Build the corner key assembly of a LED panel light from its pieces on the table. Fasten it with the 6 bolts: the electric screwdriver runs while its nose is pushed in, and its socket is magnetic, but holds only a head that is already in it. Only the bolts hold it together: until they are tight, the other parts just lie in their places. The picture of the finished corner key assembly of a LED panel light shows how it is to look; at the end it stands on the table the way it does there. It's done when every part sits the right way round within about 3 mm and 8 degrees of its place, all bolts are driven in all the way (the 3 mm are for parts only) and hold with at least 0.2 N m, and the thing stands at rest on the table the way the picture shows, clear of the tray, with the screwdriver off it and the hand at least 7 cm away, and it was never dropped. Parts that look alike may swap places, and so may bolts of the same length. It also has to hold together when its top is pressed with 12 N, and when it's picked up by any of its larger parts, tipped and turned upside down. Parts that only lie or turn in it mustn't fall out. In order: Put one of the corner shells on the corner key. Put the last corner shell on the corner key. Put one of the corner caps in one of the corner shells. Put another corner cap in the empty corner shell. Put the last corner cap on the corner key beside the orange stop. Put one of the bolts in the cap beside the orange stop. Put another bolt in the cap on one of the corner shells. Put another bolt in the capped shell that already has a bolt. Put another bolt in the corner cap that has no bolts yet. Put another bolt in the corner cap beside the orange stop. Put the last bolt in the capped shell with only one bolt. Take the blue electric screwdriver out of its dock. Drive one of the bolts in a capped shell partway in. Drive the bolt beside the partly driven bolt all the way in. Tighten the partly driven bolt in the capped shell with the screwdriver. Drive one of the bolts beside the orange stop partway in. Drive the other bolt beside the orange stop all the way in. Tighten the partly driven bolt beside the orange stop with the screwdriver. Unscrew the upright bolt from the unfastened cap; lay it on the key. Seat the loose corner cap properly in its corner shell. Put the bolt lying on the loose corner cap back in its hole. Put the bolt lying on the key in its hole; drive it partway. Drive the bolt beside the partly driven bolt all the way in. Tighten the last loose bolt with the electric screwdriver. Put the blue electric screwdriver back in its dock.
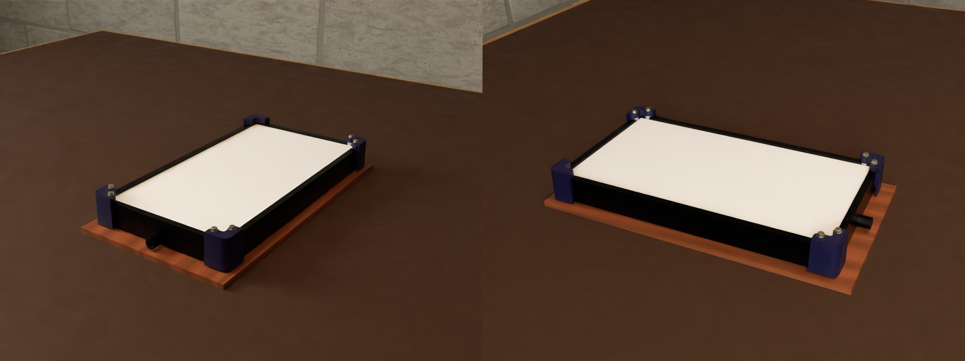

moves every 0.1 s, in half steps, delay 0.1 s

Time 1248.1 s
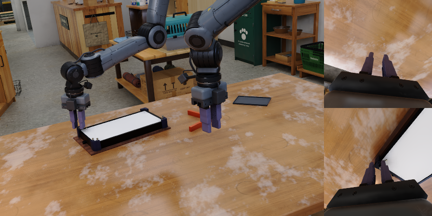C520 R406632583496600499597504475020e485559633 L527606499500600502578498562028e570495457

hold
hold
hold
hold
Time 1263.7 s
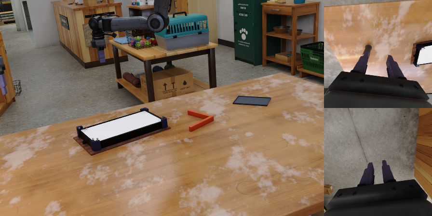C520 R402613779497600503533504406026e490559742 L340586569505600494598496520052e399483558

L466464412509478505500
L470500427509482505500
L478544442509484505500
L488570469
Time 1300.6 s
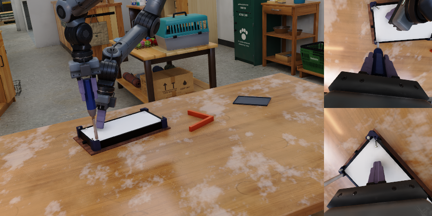C520 R428634581476596486505516599000e479551667 L431593551501600501596499529030e483493512

hold
hold
hold
hold
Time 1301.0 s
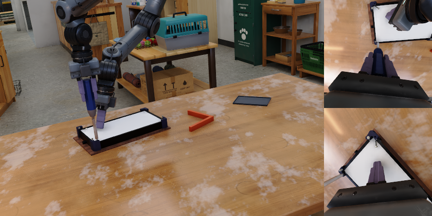C520 R428634581476596486505516599000e479551667 L431593551501600501596498529030e482493513

L501506499
hold
hold
hold
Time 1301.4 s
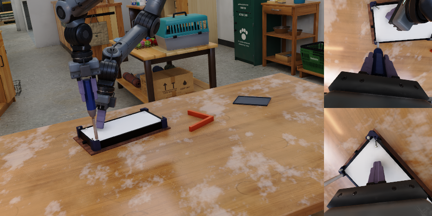C520 R428634581476596486505516599000e479551667 L431593551501600501596498529030e482493513

hold
hold
Le506514497
hold
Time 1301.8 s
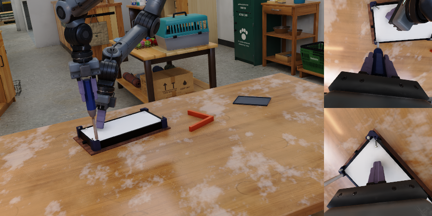C520 R428634581476596486505516599000e479551667 L431593551501600501596498529030e483494513

hold
hold
hold
hold
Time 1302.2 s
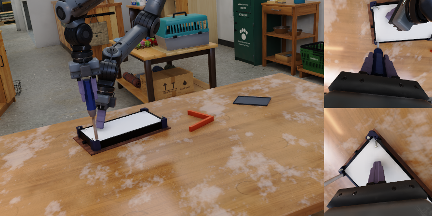C520 R428634581476596486505516599000e479551667 L431593551501600501596498529030e483494512

hold
hold
hold
hold
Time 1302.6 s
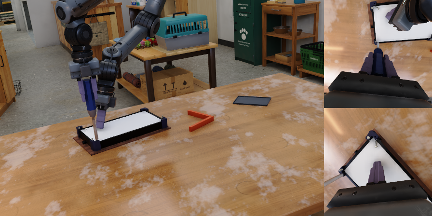C520 R428634581476596486505516599000e479551667 L431593551501600501596498529030e483494512

hold
hold
hold
hold
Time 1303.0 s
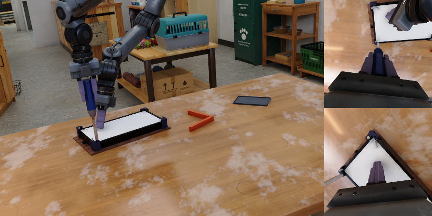C520 R428634581476596486505516599000e479551667 L431593551501600501596498529030e483494512

hold
hold
hold
hold
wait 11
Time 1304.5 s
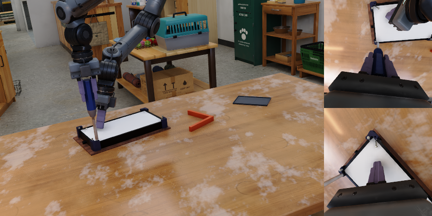C520 R428634581476596486505516599000e479551667 L431593551501600501596498529030e483494512

hold
hold
hold
hold
hold
